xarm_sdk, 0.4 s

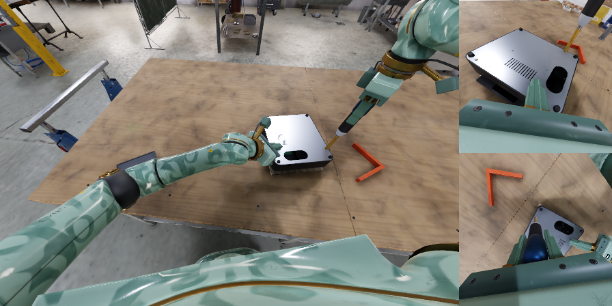R 433 -406 237, -2 -1 -100, -61 79 0, 35. L 458 -228 94, 29 -81 -51, -94 -34 0, 0. Base. Head -9 56. Camera 165 -10 530, 56 -9 -83, -15 -99 0
right.set_servo_cartesian([432.9, -405.9, 237.0, 179.7, -0.9, -142.2])
right.set_gripper_position(267)
left.set_servo_cartesian([457.6, -228.1, 94.3, 179.9, -59.7, -70.0])
left.set_gripper_position(0)
base.move(0.0, 0.0, 0.0)
head.move(-8.7, 55.9)

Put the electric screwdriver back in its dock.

right.set_servo_cartesian([433.1, -406.8, 231.5, 179.6, -1.1, -142.3])
right.set_gripper_position(0)
left.set_servo_cartesian([458.2, -228.8, 89.9, 179.8, -59.3, -69.8])
base.move(0.0, 0.1, 0.0)
